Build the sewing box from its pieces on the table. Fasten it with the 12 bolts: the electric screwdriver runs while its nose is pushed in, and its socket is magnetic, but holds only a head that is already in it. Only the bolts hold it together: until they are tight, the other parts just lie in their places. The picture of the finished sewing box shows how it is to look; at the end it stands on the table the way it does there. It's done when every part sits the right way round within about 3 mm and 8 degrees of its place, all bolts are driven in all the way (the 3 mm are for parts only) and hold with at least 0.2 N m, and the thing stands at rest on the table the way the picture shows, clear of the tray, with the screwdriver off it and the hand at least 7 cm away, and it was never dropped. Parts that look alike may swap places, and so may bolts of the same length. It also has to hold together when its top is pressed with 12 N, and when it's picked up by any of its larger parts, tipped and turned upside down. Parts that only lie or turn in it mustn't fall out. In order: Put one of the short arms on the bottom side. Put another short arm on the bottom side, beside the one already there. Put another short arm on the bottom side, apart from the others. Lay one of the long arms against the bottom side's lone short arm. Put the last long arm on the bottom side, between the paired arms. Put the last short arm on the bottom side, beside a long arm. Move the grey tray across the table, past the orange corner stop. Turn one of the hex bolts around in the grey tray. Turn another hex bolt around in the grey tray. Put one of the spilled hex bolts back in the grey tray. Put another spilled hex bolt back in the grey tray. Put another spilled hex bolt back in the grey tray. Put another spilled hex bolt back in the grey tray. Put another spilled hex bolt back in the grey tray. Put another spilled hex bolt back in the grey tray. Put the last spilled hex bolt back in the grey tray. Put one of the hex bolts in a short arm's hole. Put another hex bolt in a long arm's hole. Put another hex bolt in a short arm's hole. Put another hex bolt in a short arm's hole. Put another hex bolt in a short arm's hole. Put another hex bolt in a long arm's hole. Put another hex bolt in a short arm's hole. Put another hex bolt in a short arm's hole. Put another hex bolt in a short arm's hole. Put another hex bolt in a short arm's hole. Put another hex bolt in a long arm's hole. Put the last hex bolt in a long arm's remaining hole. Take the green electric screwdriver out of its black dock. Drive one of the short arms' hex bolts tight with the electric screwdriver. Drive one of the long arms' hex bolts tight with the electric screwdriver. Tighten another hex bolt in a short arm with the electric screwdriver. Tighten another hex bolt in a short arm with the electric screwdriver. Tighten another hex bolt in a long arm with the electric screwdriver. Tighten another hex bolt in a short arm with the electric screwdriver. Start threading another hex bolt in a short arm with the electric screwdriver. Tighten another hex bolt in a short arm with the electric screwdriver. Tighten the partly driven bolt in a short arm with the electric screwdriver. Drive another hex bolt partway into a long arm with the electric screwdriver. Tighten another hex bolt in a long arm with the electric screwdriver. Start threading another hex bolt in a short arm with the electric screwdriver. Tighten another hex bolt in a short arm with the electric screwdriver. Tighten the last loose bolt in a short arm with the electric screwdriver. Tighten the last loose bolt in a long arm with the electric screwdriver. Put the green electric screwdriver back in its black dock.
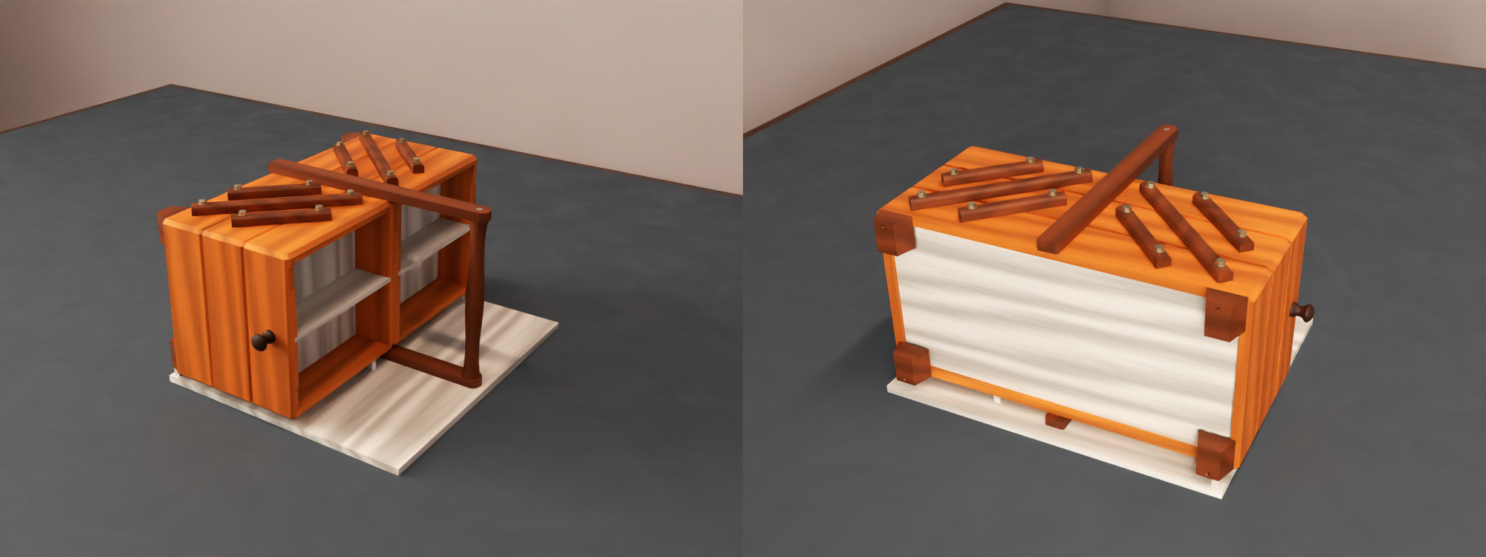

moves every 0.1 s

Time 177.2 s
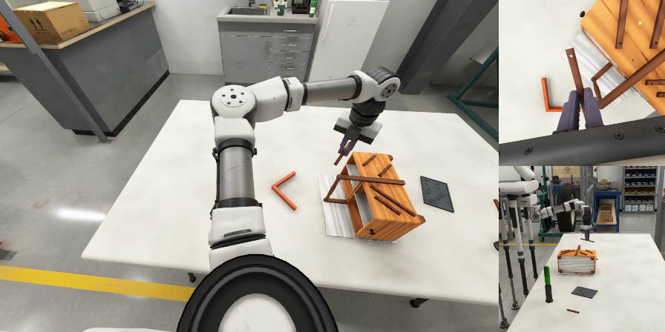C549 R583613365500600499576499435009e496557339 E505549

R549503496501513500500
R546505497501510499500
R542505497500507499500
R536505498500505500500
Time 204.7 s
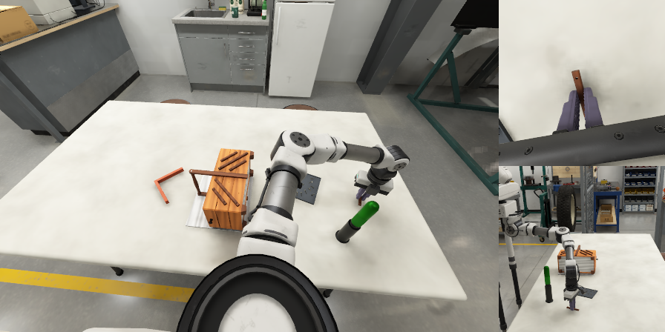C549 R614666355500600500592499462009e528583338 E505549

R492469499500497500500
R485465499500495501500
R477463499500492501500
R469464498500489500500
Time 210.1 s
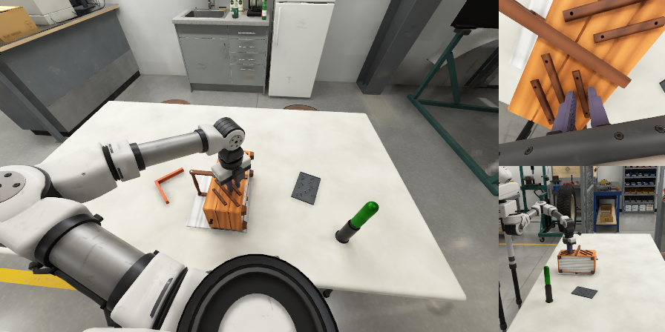C549 R489634344500600500578500563019e422558285 E505549

R500501500
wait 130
R500498500
R500495500500500500540
R500491500500500500540
R501487500500500500540
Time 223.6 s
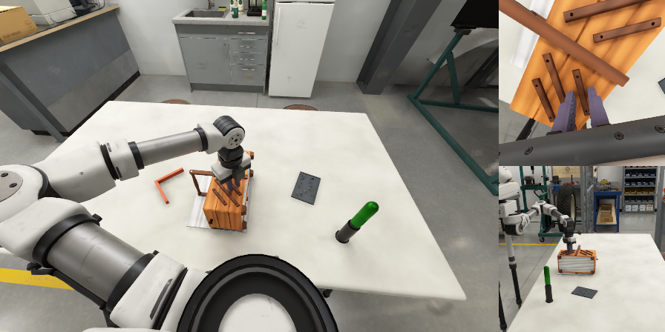C549 R489632344500600500578500563019e422557285 E505549

R507484502500501500540
R514483505500503500540
R524485509500507500540
R532488512499511500540
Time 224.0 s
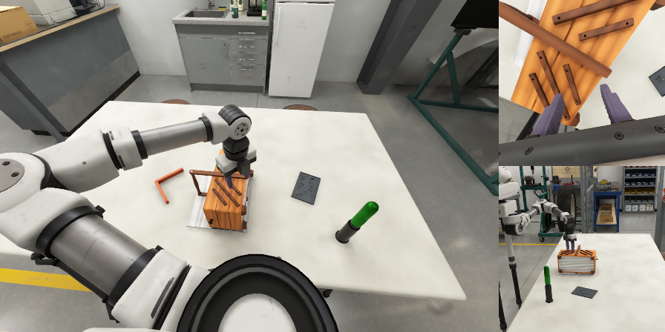C549 R494625346500600500581500559059e425554289 E505549

R540493515499515500540
R545496516500517500540
R546499517501519500527e528506541
R546501518500519500500
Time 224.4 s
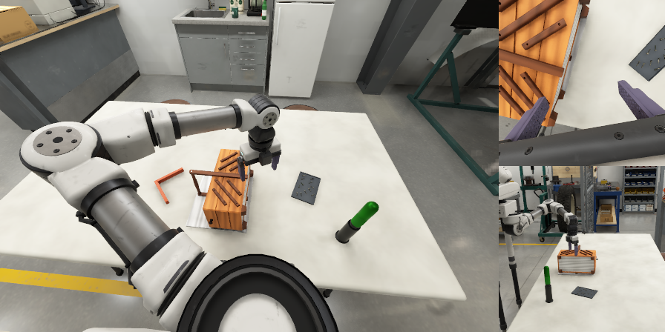C549 R512623352500600500592500538110e435554306 E505549

R546504518500519499500
R546505517500519499500
R545507516501519500500
R546509516501519500500
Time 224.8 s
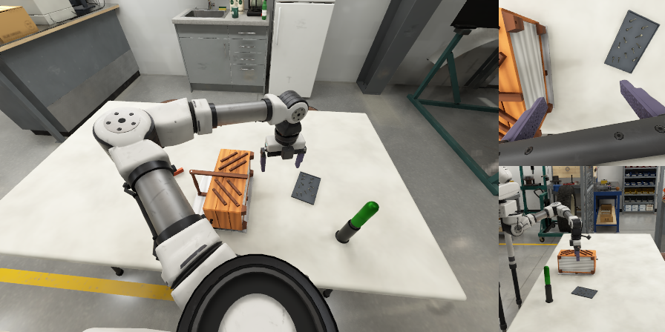C549 R530625360500600500599500512110e450557321 E505549

R546512517500519499500
R545515518500519499500
R544518518501519500500
R542520517501518500500
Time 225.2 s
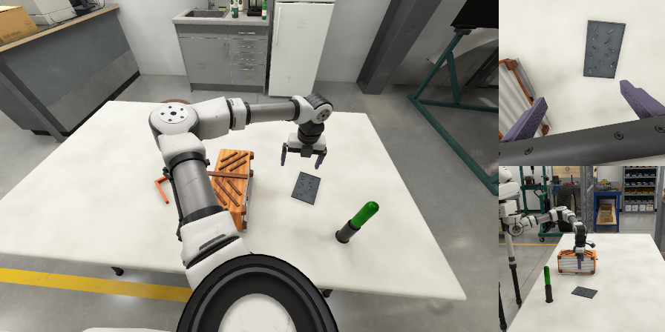C549 R547630366500600499599500488110e467562332 E505549

R537523515500517500500
R531525513500515499500
R523526511501512499500
R516525508501509500500
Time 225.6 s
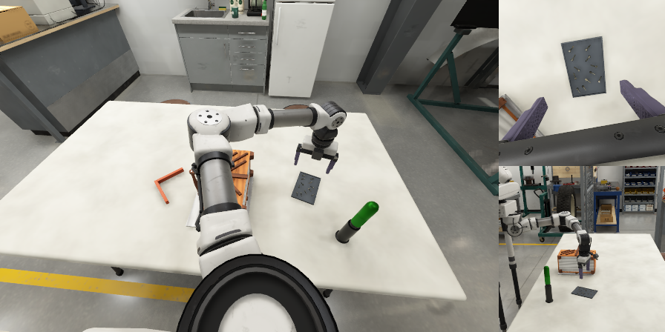C549 R562640372500600499594500465110e480569338 E505549

R509522505501505500500
R505519502
R502513500500501500500
R501508500
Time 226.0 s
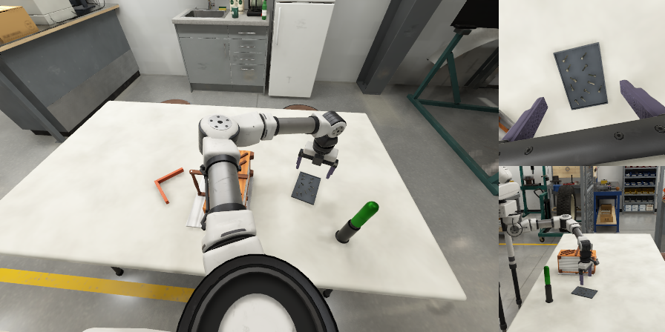C549 R565649373500600500591500458110e484574339 E505549

R500504500
hold
R500500500
hold
hold
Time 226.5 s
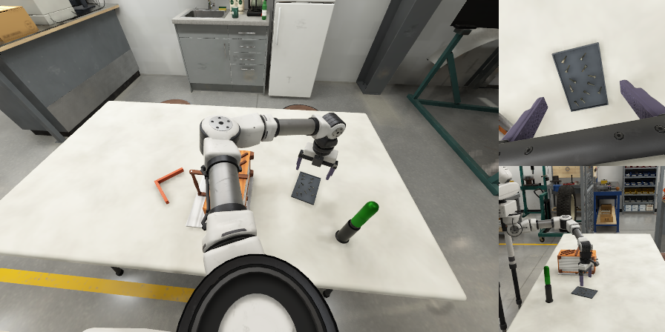C549 R565650374500600500591500458110e484574339 E505549

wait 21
R500502500
R499505499
R499510498
R498515497
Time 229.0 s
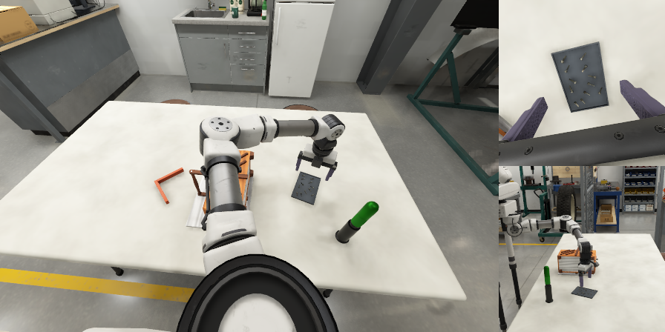C549 R565651373500600500591500458110e484575339 E505549

R498521496
R498526495
R498526495
R498524496
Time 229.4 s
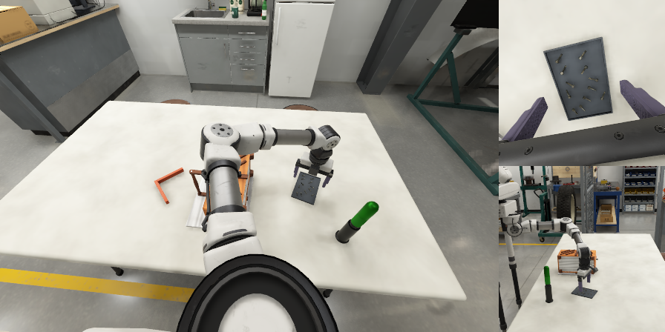C549 R564662371500600500591500458110e483580339 E505549

R499519497
R499515498
R500512499
R500511500
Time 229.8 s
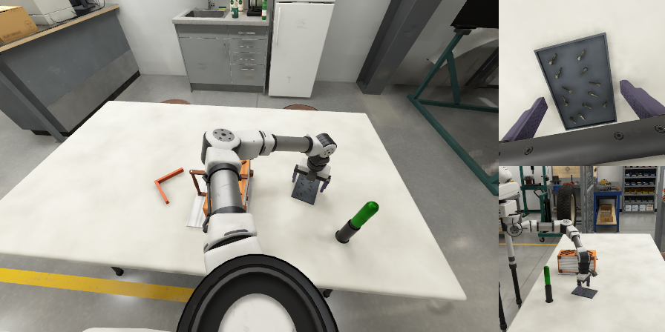C549 R564668370500600500591500458110e484583339 E505549

R500509501
R500506501
hold
hold
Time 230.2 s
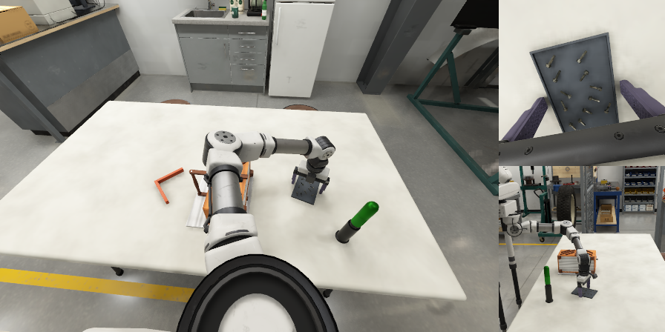C549 R564671371500600500591500458110e484585339 E505549

R500500500500500499493
hold
R500500500500500500500
R501500500500500500504
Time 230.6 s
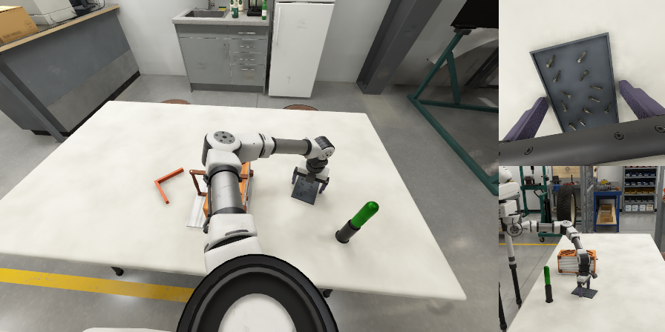C549 R564671371500600500591499458103e484585339 E505549

R500500500500500500493e500503500
R500500500
hold
hold
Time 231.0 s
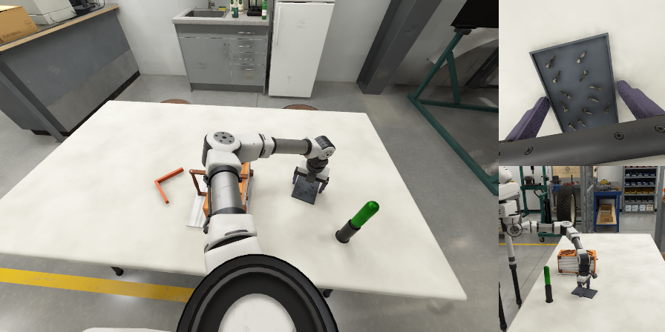C549 R564671371500600500591499458097e484585339 E505549

R500500500500500500493
hold
R500500500500500500493
R500500499500500500504
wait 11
R501497500
R501492500
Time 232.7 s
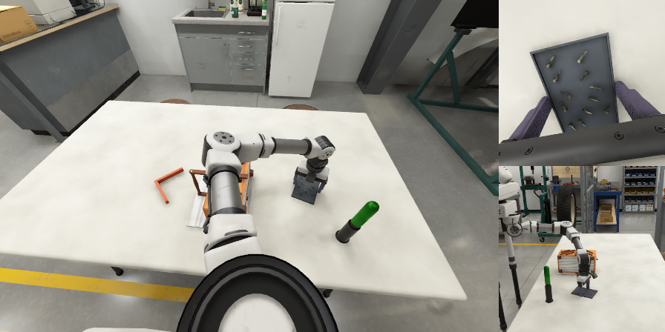C549 R564671371500600500591499458096e484585339 E505549

R500484500
R499475500
R499464500
R500458500
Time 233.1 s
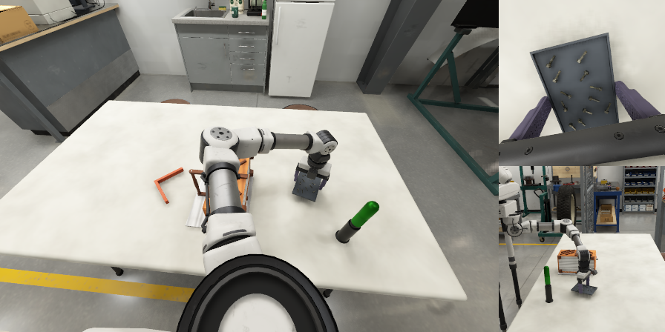C549 R564663370500600499591499458096e482581339 E505549

R500456501
R500457500
R500457500
R500457500
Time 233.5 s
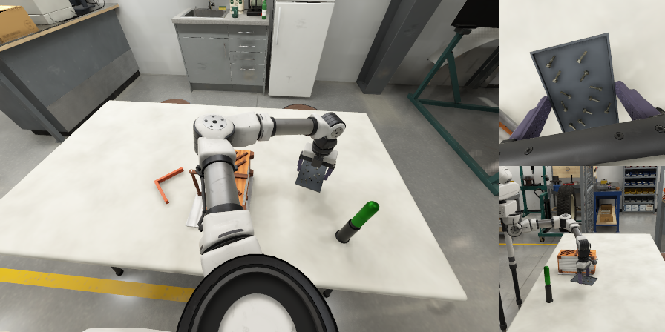C549 R564646370500600499591499458096e481572338 E505549

R501457500
R502459500
R501463500
R501467500
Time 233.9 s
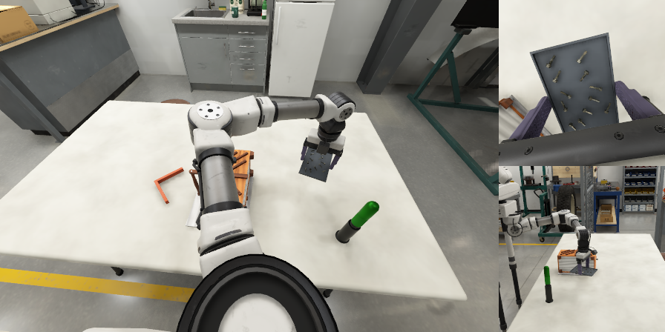C549 R564630371500600499591499458096e480564337 E505549

R500473500
R501479499
R500485499
R500489499
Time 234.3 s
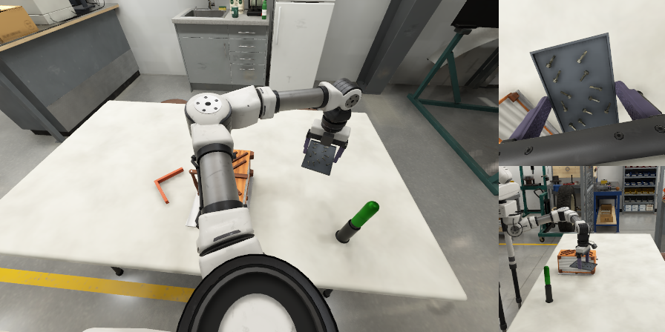C549 R564622370500600499591499458096e481559336 E505549

hold
R500496500
hold
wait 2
B500501502
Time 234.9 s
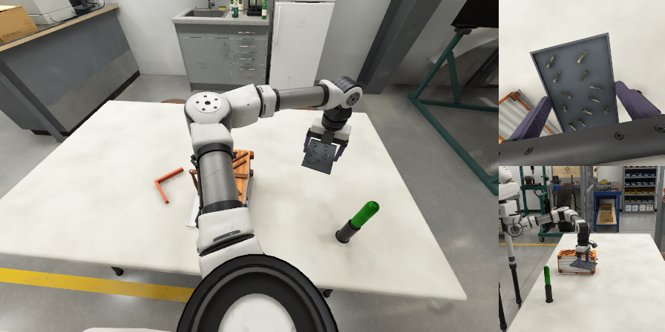C549 R564621370500600499591499458096e481559336 E505549

B501503509
B501506521
B502509534
B502513546
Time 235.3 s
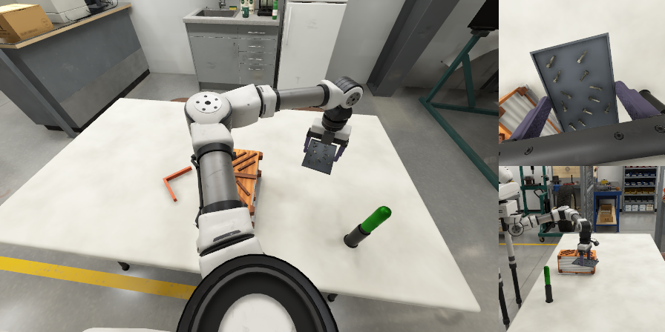C549 R564621370500600500591500458096e480559336 E505549

B503516557
B503519565
B504521572
B504522576
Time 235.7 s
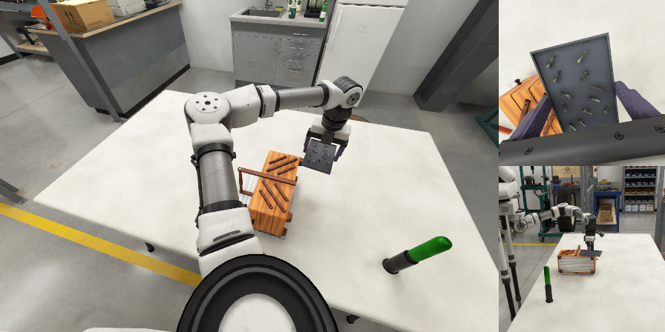C549 R564621370500600499591499458096e480559336 E505549

B503522578
B503522577
B503522574
B503520569
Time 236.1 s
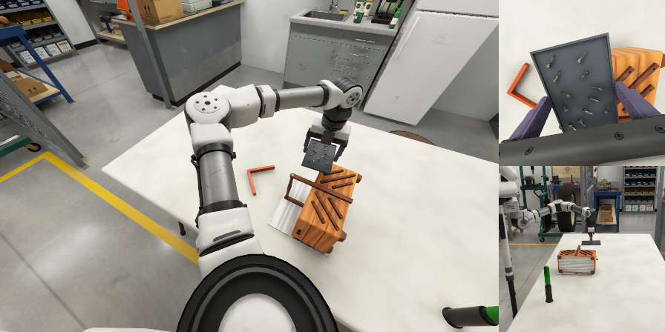C549 R564621371500600499591499458096e481559336 E505549

B503518563
B503515554
B502512543
B502509531
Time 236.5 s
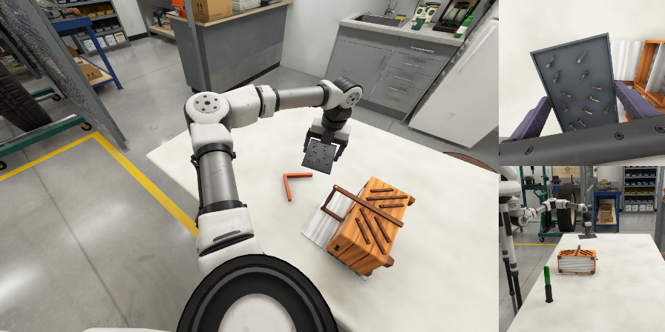C549 R564621370501600499591499458096e481559336 E505549

B501505518
hold
hold
hold
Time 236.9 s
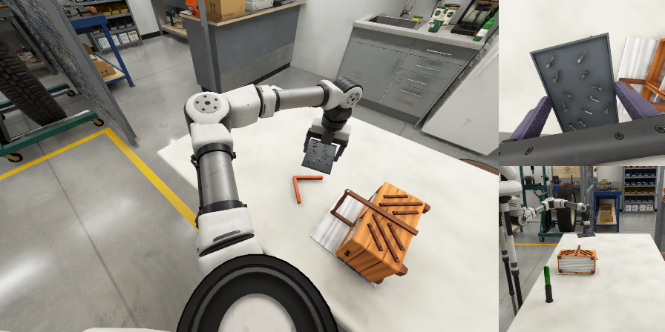C549 R564621370500600499591499458096e480559336 E505549

hold
hold
hold
hold
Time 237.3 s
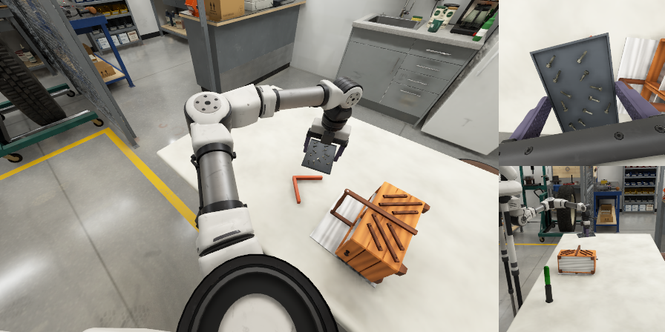C549 R564621370500600499591499458096e481559336 E505549

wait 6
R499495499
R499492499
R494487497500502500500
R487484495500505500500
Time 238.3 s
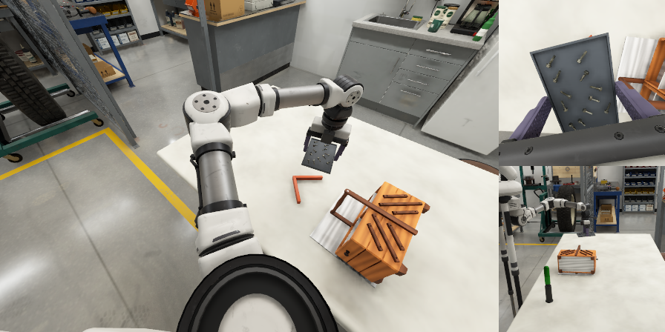C549 R563619370500600499590499457096e480558336 E505549

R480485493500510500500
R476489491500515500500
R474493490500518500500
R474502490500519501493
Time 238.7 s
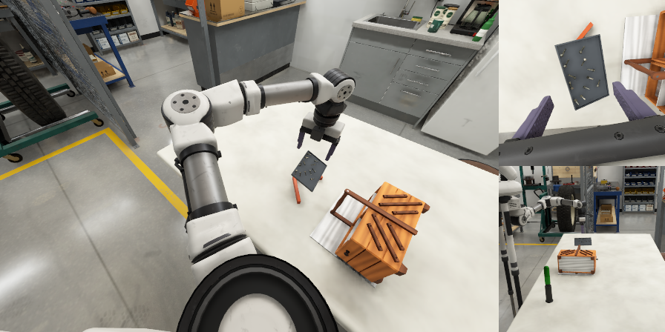C549 R556615367501600500583499444090e471556333 E505549

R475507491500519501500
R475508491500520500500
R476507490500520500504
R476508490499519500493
